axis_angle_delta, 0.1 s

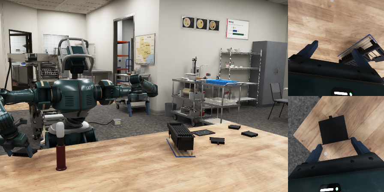R 473 -378 54, -38 29 -88, 60 80 0, 93. L 445 270 183, 25 0 -97, 0 100 0, 110. Base. Camera 1757 -453 502, -86 49 -14, 49 87 2

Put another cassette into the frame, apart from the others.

right position: 0.0 0.0 4.2; rotation: 0.40 0.91 0.13 0.5; gripper: 8.0
left position: 0.0 0.0 0.0
